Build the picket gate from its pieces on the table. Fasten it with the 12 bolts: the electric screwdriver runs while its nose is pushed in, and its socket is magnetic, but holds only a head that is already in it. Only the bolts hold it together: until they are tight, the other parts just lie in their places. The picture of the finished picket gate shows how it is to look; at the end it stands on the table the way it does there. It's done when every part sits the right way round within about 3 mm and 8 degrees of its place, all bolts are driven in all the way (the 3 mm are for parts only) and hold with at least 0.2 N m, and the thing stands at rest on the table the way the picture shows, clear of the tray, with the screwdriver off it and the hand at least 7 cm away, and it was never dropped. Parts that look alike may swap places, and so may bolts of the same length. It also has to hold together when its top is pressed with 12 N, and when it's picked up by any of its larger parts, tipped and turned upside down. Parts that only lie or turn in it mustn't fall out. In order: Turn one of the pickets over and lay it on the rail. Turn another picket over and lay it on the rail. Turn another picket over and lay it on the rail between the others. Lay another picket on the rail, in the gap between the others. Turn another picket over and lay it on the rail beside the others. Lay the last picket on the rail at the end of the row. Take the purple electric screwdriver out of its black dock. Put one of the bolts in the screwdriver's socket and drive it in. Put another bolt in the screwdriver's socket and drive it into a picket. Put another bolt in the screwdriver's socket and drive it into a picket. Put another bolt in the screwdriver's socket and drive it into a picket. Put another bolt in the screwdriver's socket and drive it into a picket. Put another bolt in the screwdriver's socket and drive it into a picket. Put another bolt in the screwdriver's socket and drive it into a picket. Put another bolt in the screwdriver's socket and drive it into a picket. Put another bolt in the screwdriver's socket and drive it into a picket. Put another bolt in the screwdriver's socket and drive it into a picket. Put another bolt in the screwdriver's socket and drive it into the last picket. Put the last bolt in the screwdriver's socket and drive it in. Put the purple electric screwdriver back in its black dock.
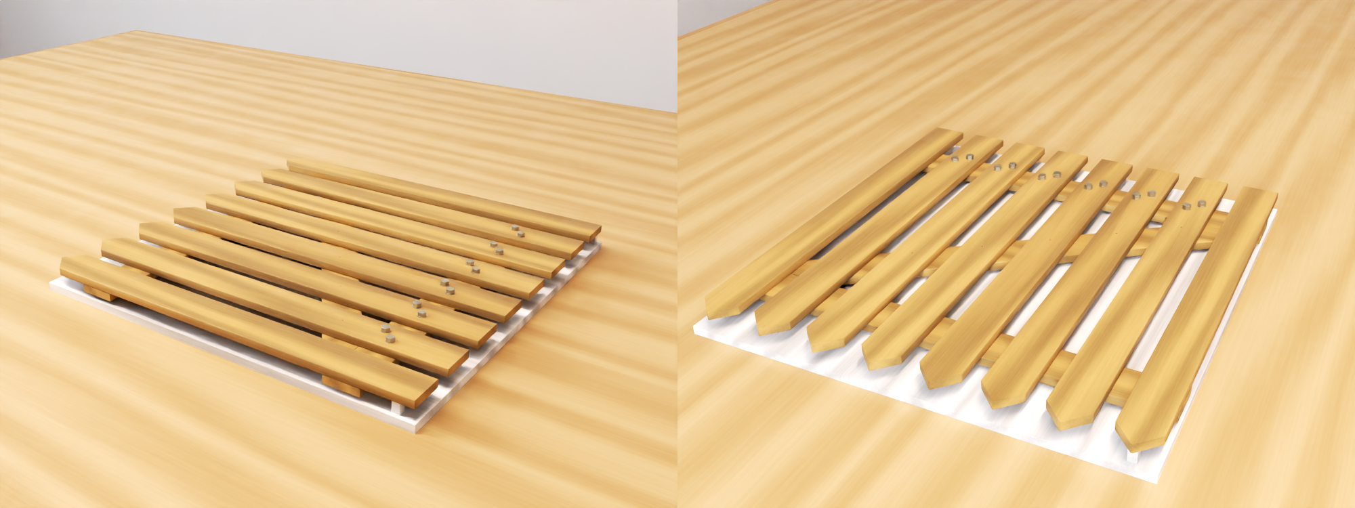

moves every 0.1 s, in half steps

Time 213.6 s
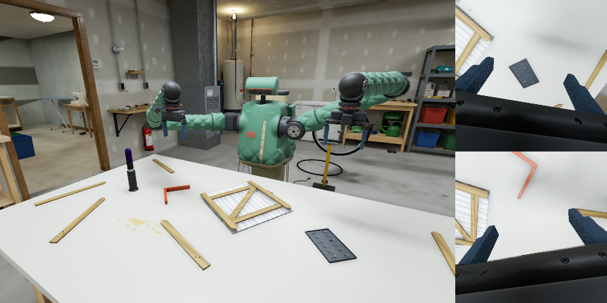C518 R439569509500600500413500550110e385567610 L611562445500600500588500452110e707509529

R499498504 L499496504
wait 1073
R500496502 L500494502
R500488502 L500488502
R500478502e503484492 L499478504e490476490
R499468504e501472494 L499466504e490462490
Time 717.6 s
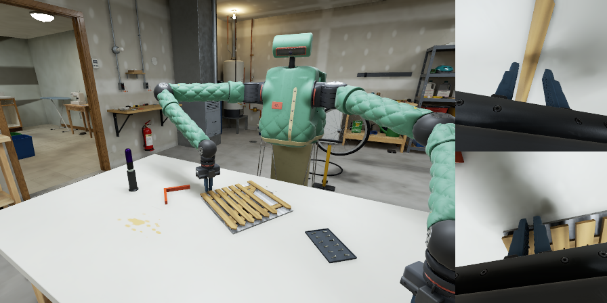C518 R479634493500600500587500549010e412519583 L605627326501600500536500407038e676541428

R503498496
hold
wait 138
L499498504
R499496504 L499502504
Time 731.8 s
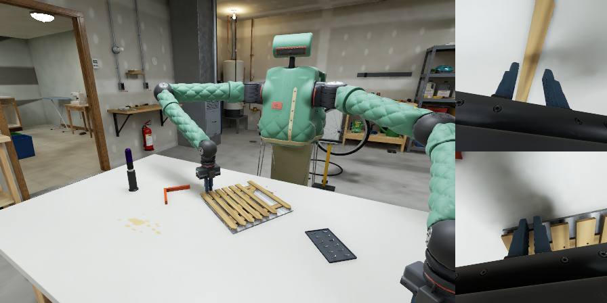C518 R479634492500600500587500549010e412519582 L605627326501600500536500407038e676541428

R497490506 L499510504
R497482508e501492496 L501516504
R496472510 L501522504e466524498
R496462510e499484506 L499526504
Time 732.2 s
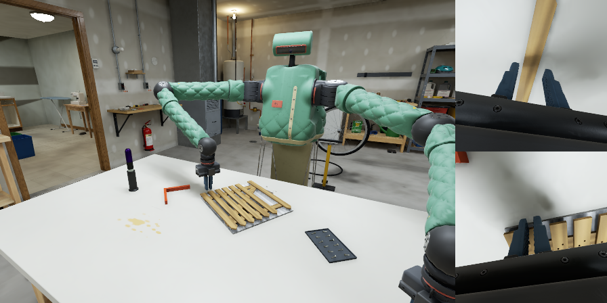C518 R479630493499600500587501549010e412517584 L605630326501600500536500407038e675542428

R496458511 L499530506
R497452504 L498512502
R499466506 L501512504
R499478504 L499506504
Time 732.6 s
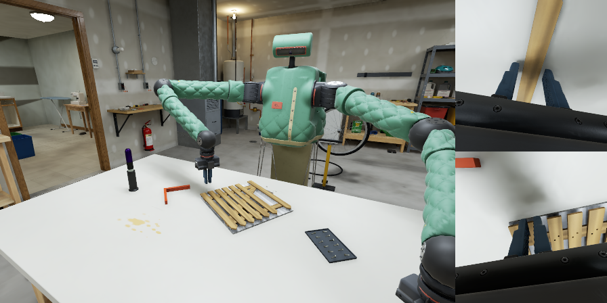C518 R478622495500600500587501549010e411513588 L605636326501600500536500407038e674545428

R498486502 L500500502
hold
hold
hold
hold
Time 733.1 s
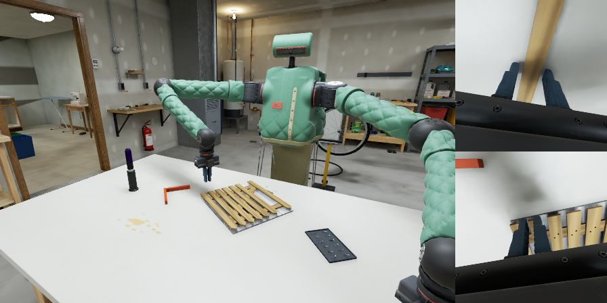C518 R478621495500600500587500549010e411512588 L605636326501600500536500407038e673546428

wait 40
L500496502500500500462
hold
hold
hold
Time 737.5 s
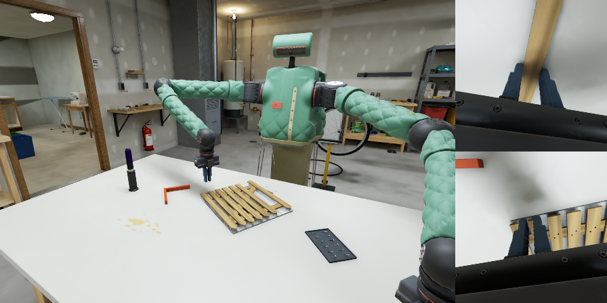C518 R478621495500600500587500549010e411512588 L605636326501600500536500407026e673546428

R504492501 L501492504
R509486497 L501486504
R518472489 L499474504498502500500
R528458480500498500500e511480459 L497462506
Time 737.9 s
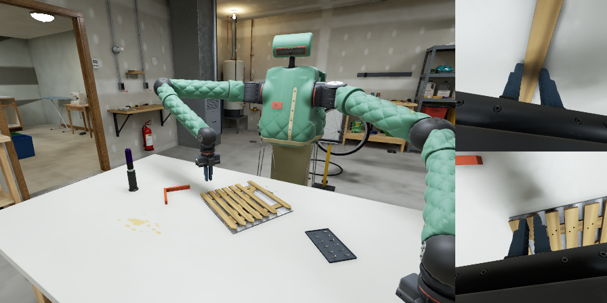C518 R480618493500600500587501549010e411511587 L605634326501600500536500407026e674544428

R539442472500498500506 L493450515500506500500
R551428464 L485440528500512500500
R556424461500500498531e523468437 L474440544500520500500
R558424457 L463440561502526500500
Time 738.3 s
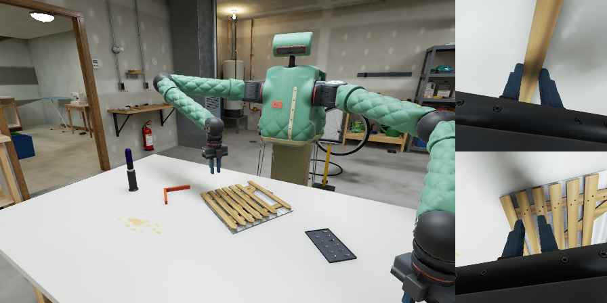C518 R488607487500600500587500549022e415504577 L603625330501600499529499404026e680538429

R559426455500500500514 L457448572502530500500
R559432453 L452450579500534500500
R562434450500498500500e539470426 L449454580500536500500
R564438450 L451456581502536500500
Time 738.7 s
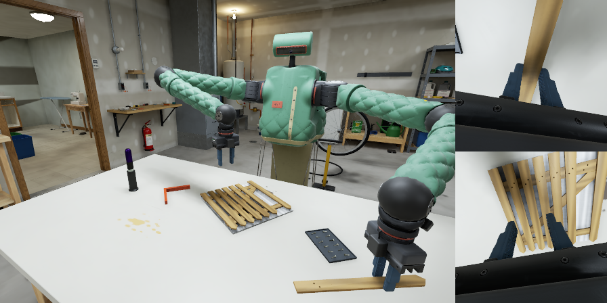C518 R502590475500600500587500550047e421496564 L592613347501600499503499400026e686534430

R565442451 L449458584502536500500e492490497
R563444452 L447458584502536500500
R554458461 L447464584502534500500
R542470469 L444468586500534500500
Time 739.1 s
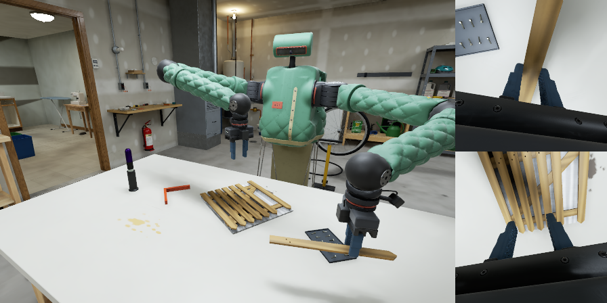C518 R515580466500600500587500550047e429490551 L583607362501600499480500402026e688530430

R526486480 L444470588500536500500
R512500492 L444474590502536500500
R504514499 L443478592502536500500e467496490
R502522502e507516485 L443482592500536500500
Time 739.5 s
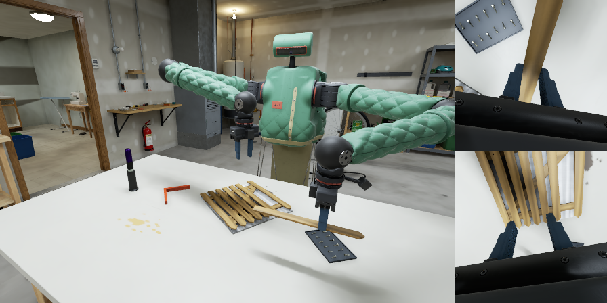C518 R520579462500600500587500550047e432490547 L569601382500600499453500412026e686529429

R500526502 L443484592500536500500
R500524502500498500500 L444490590502536500500
R501522504 L444496590502536500500
R501516504 L442502589500536500500
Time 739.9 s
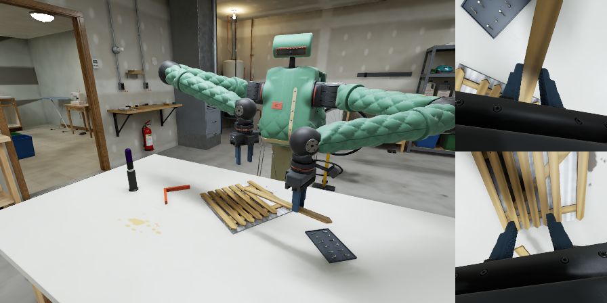C518 R520585462500600501586500551047e432493545 L557600401500600500431500428026e680528428

R500508502 L446498586500534500500e447504489
R500502502e504510490 L454492575500530500500
L463482559500522500500
R500496502 L474476542500514500500
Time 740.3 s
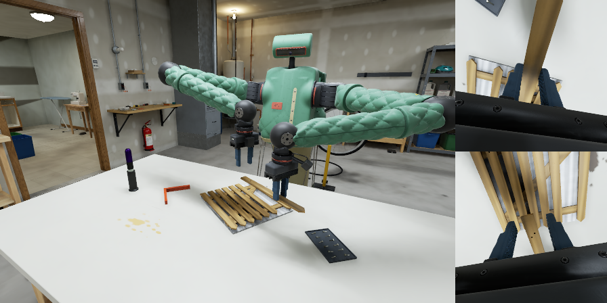C518 R520586461500600500586500551047e433493544 L547598416500600499417500444026e672527426

L487478526502510500500
L494478509
L499484504
hold
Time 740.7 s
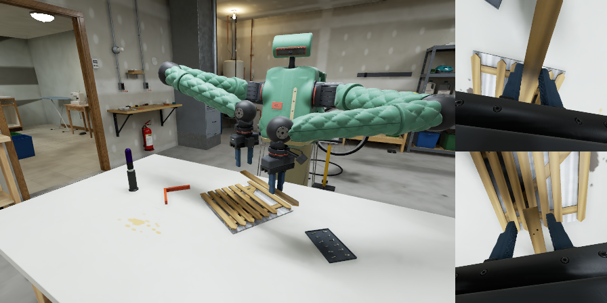C518 R520587461500600501586500551047e433493544 L545595419500600500414500448026e671526426

L500496502
hold
L500496502
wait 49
R499500504
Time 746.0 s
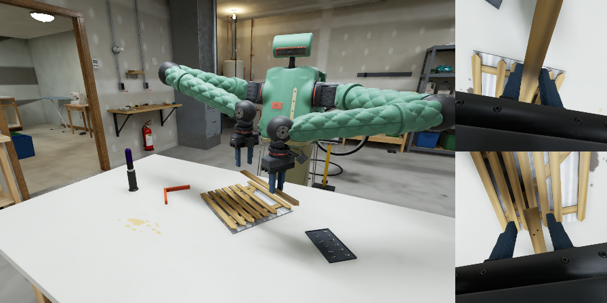C518 R520586461500600501586500551047e433493545 L545595419500600500414500448026e671526426

R499504504
R499508504500502498500
R499516504
R499522504500500498500
